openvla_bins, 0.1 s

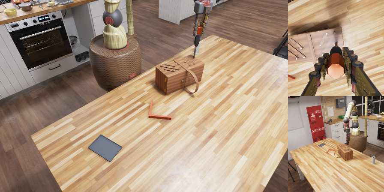R 332 -389 1142, 1 74 68, 92 -27 28, 32. Base. Camera 1587, -2 -74 -67

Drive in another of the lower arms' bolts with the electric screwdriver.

127 129 129 128 128 128 0 128 128 128
